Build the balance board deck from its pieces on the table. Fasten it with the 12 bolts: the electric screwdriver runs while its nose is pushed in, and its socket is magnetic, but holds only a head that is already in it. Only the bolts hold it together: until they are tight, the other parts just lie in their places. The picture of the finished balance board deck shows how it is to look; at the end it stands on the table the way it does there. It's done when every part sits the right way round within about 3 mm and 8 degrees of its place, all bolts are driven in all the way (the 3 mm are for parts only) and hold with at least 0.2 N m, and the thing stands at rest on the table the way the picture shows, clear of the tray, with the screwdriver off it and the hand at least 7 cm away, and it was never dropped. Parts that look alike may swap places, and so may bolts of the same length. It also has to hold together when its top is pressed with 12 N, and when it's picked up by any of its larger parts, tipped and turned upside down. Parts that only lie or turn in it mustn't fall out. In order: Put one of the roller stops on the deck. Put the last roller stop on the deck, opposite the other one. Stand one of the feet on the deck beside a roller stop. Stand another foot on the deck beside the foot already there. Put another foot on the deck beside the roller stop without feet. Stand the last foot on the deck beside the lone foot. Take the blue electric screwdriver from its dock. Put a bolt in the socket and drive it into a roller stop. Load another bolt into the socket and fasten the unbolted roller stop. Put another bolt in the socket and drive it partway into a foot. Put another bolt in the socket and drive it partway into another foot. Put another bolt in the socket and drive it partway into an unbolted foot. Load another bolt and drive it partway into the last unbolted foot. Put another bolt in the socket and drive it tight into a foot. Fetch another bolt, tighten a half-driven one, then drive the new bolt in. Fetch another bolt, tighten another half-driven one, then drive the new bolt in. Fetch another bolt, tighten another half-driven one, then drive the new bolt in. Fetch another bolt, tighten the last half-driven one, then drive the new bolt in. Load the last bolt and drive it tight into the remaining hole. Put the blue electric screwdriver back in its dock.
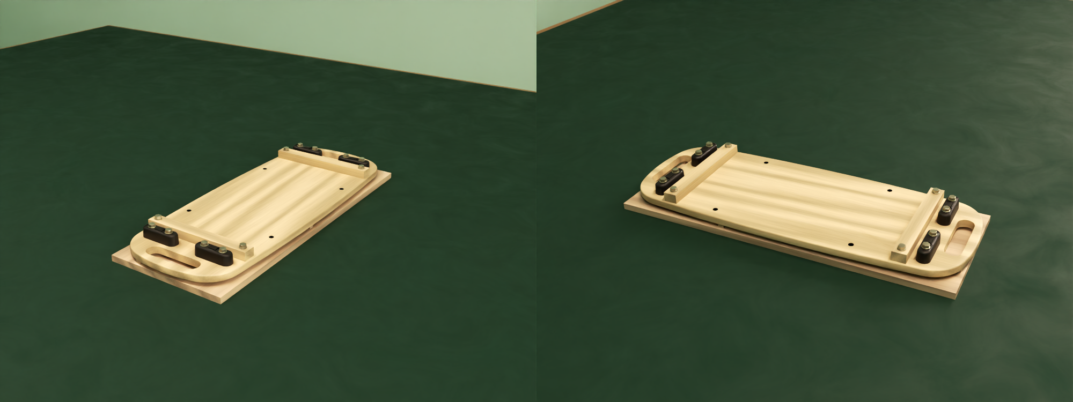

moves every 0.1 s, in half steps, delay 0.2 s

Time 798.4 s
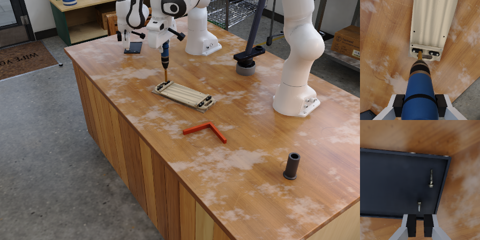C537 R420722719498600501506501400009e477577716 L479677618503600496454498411036e578575577

R500510500
R501506502500502500500
R500504500 L500508500
hold
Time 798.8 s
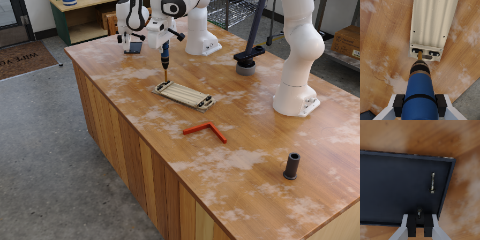C537 R420725719498600501506501400009e474578716 L479677618503600496454498411036e578575577

R500502500
hold
hold
hold
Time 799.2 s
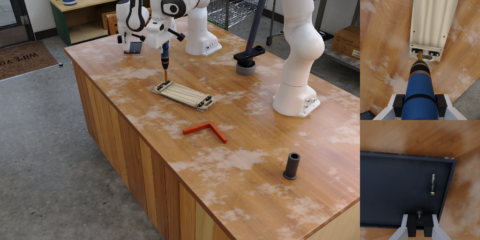C537 R420726719497600501505501400009e473579716 L479678618503600496454498411036e578575577

hold
hold
hold
hold
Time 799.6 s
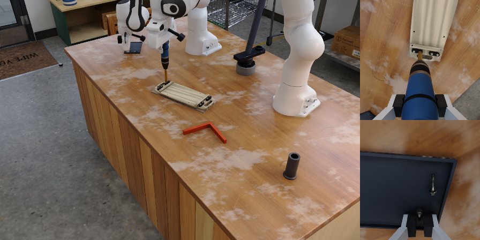C537 R420726719498600501505501400009e473579716 L479678618503600496454498411036e578575577

L502508499
hold
hold
hold
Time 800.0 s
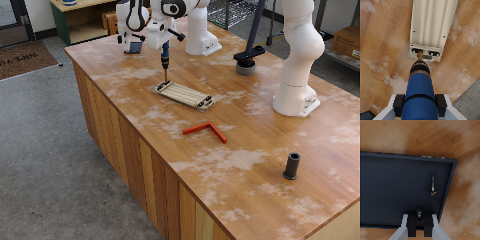C537 R420726719498600501505501400009e473579716 L479678618503600496454498411036e578575577

L500508500
hold
L500506500
L500504500
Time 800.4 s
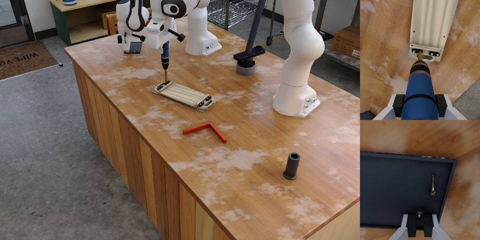C537 R420726719498600501505501400009e473579716 L479678618503600496454498411036e578575577

L500500500
L500498500
L500498500
hold
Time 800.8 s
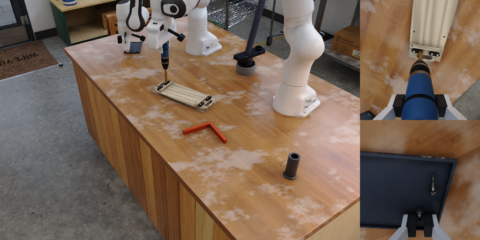C537 R420726719498600501505501400009e473579716 L479678618503600496454498411036e578575577

hold
L500500500
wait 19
R500500500500500500491
L500502500
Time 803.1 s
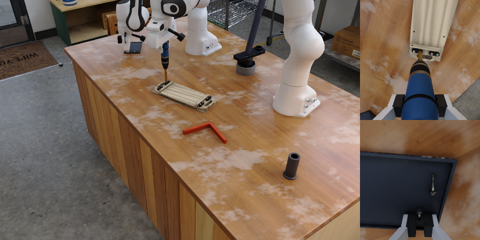C537 R420726719498600501505501400009e473579716 L479678618503600496454498411036e578575577

L500506500
L500508500
L500508500
L500508500
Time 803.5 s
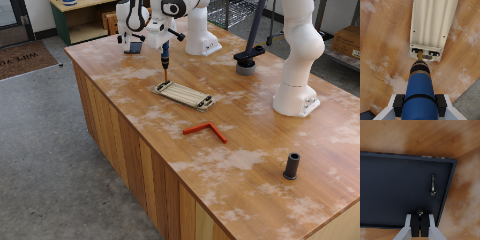C537 R420726719498600501505501400002e473579716 L479678618503600496454498411036e578575577

L502508499
L502508499
hold
hold
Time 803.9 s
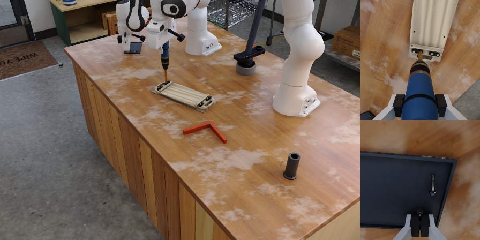C537 R420726719498600501505501400002e473579716 L479678618503600496454498411036e578575577

hold
hold
hold
L500508500
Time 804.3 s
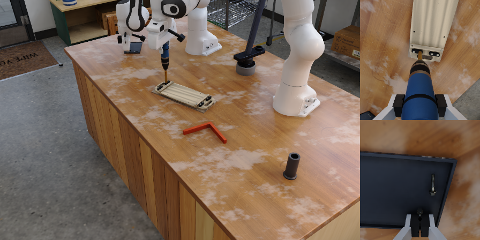C537 R420726719498600501505501400002e473579716 L479678618503600496454498411036e578575577

hold
hold
hold
hold
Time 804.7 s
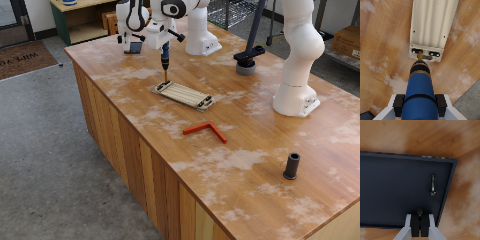C537 R420726719498600501505501400002e473579716 L479679618503600496454498411036e578575577

hold
hold
L501508502
hold
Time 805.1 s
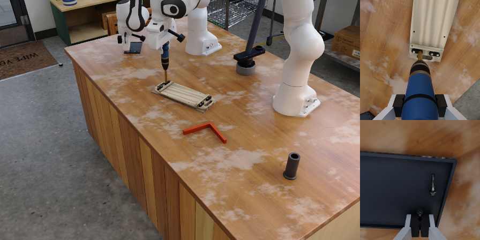C537 R420726719498600501505501400002e473579716 L479679618503600496454498411036e578575577

hold
hold
L502508499
hold
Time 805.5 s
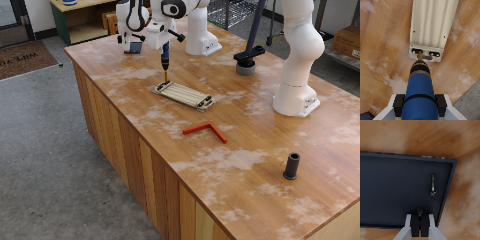C537 R420726719498600501505501400002e473579716 L479679618503600495454497411036e577575577

hold
hold
L500508500
L499510498
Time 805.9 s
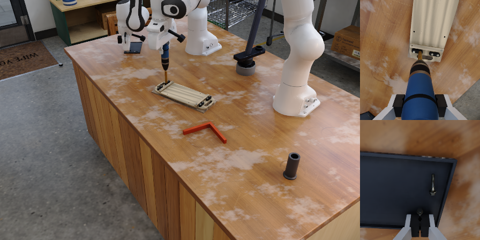C537 R420726719498600501505501400002e473579716 L479679618503600496454498411036e578575577

hold
hold
L502508499
hold
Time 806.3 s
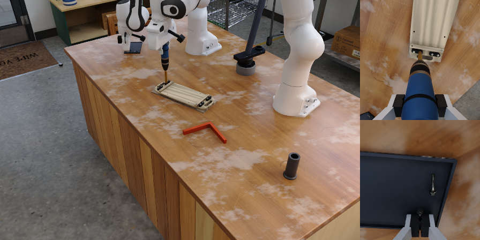C537 R420726719498600501505501400002e473579716 L479679618504600496454498411036e577575577

hold
hold
hold
hold
